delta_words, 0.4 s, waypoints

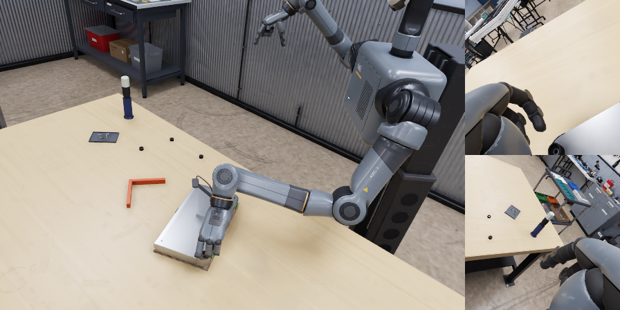R 195 424 1458, 0 100 0, -100 0 3, 71, tips 17 -13 122, 29 105 124, 6 44 75, -13 40 67. L -2 785 637, -1 100 -2, 20 2 98, 15, tips 17 -25 107, 26 -68 109, 6 -44 75, -13 -41 66. Base. Camera 848, 5 57 82, 100 -9 0

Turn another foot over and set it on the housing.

R left 13 down 16 near 9 tipaway 0 close 9t500508501i499492501m500500500r500500500 L right 10 up 15 near 9 cw 5 open 1t500499500i500500500m500500500r500500499 B500500500
